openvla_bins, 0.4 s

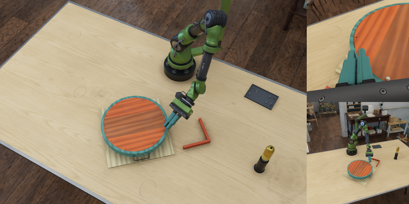R 64 105 1570, -63 78 -2, -72 -57 40, 6. Camera 1468, -1 -56 -83

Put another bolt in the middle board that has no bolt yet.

117 134 133 128 128 128 0
